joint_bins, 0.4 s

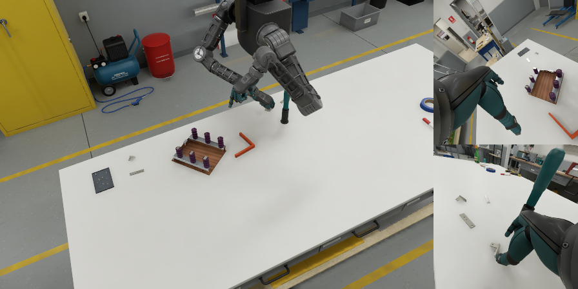R joints 43 2 -112 103 69 -53 -18, 8 129 52, -27 -20 -94, -60 80 0, 30, tips 15 15 124, 15 77 125, 6 43 74, -10 40 66. L joints -12 49 55 140 72 -108 14, 327 440 429, 0 0 -100, -100 0 0, 72, tips 15 12 123, 15 -106 124, 6 -44 74, -10 -40 66. Torso joints 423. Base. Camera 826 1471 1340, -23 -66 -71, -91 40 -8

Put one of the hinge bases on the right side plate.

122 131 122 120 125 135 120 79 128 128 128 128 128 128 128 128 128 128 128 128 128 128 128 128 128 128 128 190 128 128 128 128 128 128 128 128 128 128 128 128 128 128 128 128
